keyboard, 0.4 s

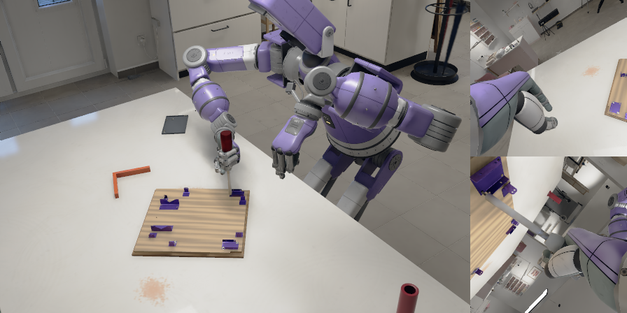R -108 821 1204, -57 3 -82, 82 3 -57, 0, tips 35 64 102, 20 40 65, 5 40 65, -10 38 58. L 85 664 947, 0 100 0, 68 0 73, 5, tips 15 -32 124, 15 -62 125, 7 -44 74, -10 -41 66. Base. Camera 983, -3 55 84, 100 6 0

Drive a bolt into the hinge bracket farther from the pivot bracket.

R> d1 f4 middle 1 0 0
